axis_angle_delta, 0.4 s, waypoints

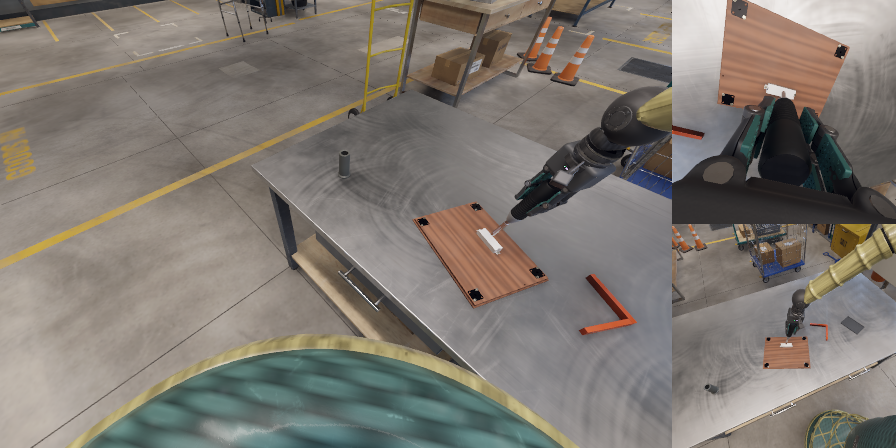R 647 -350 217, 18 10 -98, 85 49 20, 34. Camera 127 14 663, 63 12 -77, 19 -98 0

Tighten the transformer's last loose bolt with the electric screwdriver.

position: 5.7 4.0 -0.4; rotation: -0.55 0.84 0.00 10.1; gripper: 2.5
